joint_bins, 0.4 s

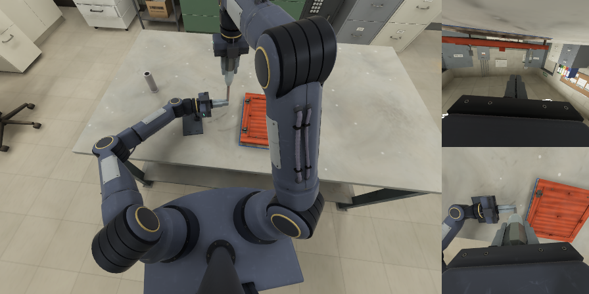R joints -38 44 -41 62 7 84 5, 559 -125 266, 1 0 -100, -1 -100 0, 34. L joints 29 99 68 71 -7 43 77, 559 -116 94, -1 -100 0, 100 -1 0, 1. Torso joints 454. Base. Camera 37 -10 688, 45 -7 -89, -16 -99 0

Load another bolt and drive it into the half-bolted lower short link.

128 128 128 128 128 128 128 2 128 128 128 128 128 128 128 26 128 128 128 128
